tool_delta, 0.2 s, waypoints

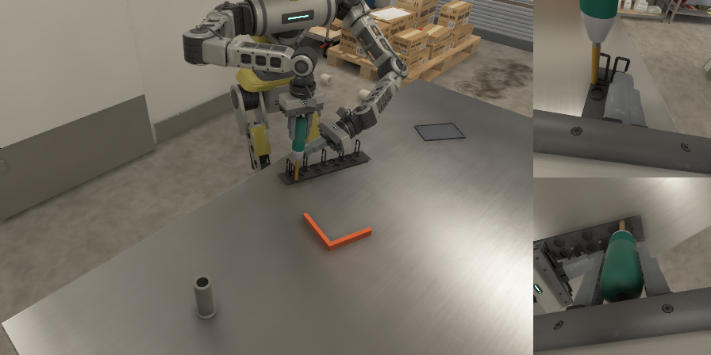R 91 655 1028, -1 100 -1, -91 -2 -41, 36. L 122 754 1083, -86 33 -39, -41 1 91, 0. Base. Camera 1590, 0 62 78, 100 0 0

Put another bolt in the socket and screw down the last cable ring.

R500499499501500500490 L493500500500498500501 B500500500
